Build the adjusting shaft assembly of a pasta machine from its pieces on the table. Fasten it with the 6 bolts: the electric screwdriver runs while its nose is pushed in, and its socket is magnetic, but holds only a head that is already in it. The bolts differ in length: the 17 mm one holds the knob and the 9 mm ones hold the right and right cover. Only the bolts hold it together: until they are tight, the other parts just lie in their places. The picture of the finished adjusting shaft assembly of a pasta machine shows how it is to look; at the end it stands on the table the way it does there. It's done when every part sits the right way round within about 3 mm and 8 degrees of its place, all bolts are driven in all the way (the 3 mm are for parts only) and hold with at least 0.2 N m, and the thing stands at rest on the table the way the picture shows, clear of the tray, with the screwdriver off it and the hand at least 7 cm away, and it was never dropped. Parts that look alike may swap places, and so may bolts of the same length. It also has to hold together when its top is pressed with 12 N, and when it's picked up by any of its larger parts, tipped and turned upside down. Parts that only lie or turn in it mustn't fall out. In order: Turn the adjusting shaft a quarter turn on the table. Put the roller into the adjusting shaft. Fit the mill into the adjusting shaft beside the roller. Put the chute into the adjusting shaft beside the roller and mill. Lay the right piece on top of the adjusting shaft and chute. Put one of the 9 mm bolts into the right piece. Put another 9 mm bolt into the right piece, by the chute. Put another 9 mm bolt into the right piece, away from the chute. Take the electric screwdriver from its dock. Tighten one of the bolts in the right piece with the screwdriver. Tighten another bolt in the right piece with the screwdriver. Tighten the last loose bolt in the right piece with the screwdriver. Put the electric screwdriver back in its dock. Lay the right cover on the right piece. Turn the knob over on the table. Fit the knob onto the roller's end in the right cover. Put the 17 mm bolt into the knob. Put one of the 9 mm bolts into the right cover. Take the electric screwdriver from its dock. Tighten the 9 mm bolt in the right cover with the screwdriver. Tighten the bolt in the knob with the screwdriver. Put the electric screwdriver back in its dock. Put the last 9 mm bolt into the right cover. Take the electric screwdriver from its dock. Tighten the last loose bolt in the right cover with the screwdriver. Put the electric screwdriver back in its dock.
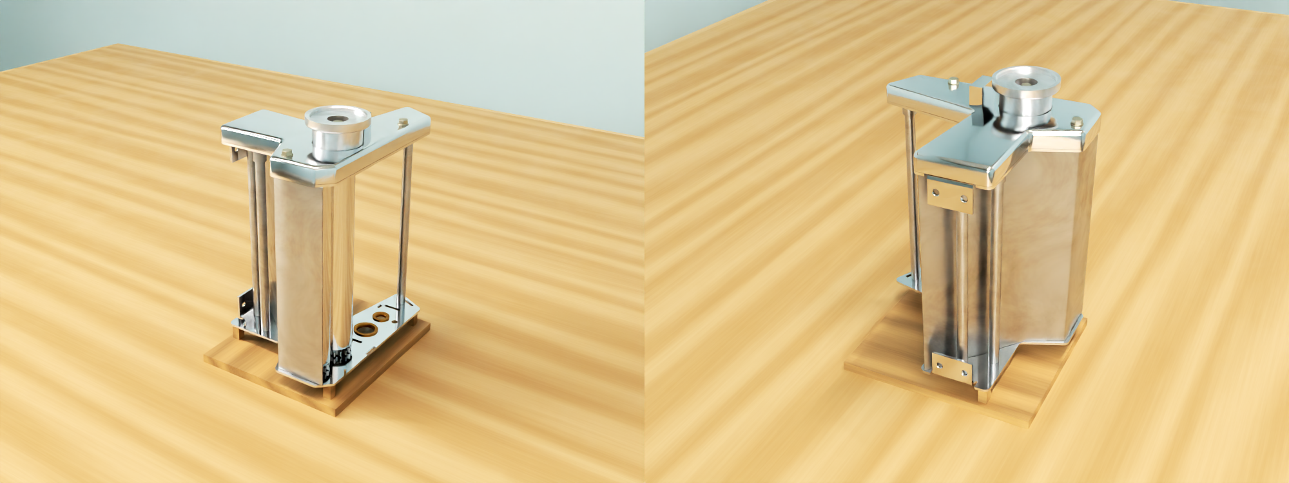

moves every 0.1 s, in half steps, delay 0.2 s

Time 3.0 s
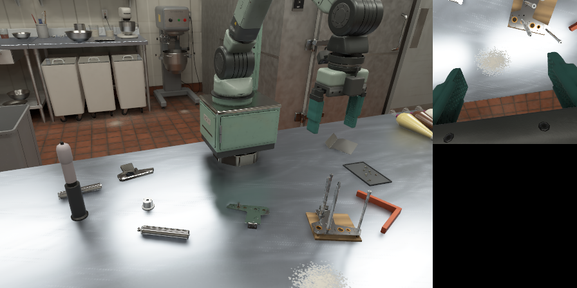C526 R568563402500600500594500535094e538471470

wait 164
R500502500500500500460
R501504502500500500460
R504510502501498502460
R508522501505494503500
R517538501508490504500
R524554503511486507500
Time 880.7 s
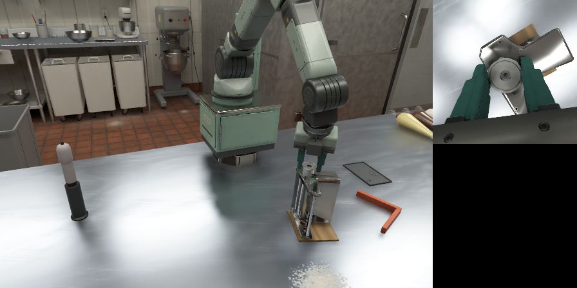C526 R565598418509595530595501469038e538484454

R498502501500512500500
R500502500500514500500
R500500500500510500500
R502500499500500500500
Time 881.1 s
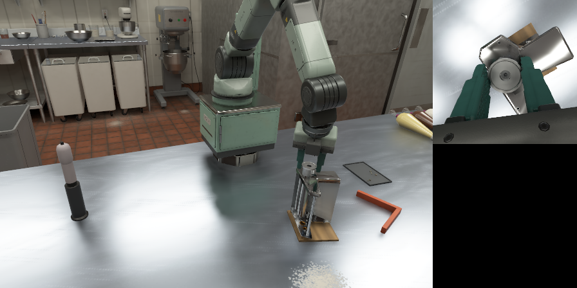C526 R565598418511595529593500464038e537484454

R503502497500492500500
R503502500500488500500
R501500502499488498500
R501500502499492498500
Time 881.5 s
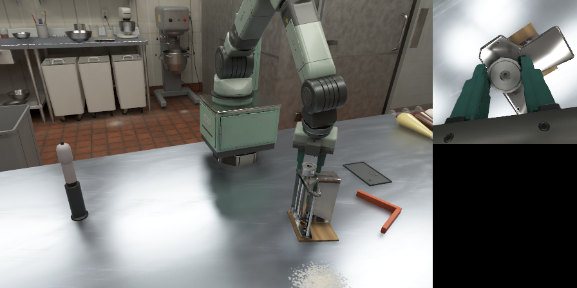C526 R565598418510595530594501465038e538484453

R500500503
R501502502502506499500
R500502500502514499500
R502502499500514500500
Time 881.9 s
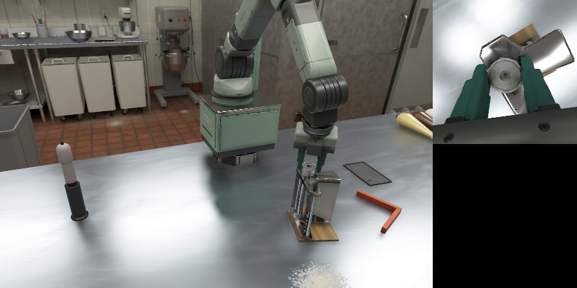C526 R565598418509595529595500469038e538484454

R502500499500508500500
R502500499500500500500
R500502500500494500500
R500502500500492500500
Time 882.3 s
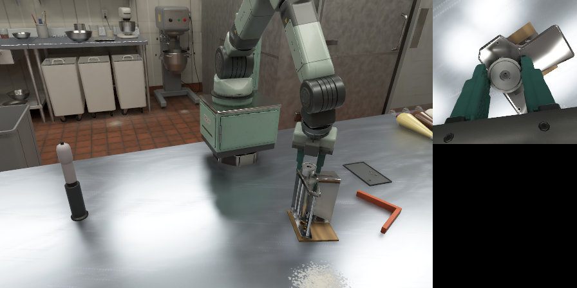C526 R565599418511595529593500462038e537484454

hold
hold
hold
hold
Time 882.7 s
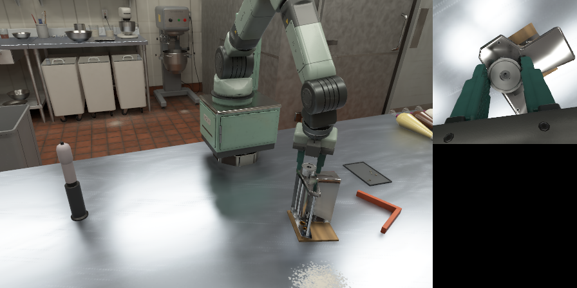C526 R565599418510595529594501466038e538484453

Re511498504
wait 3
R502502499
R502506499
R500506500
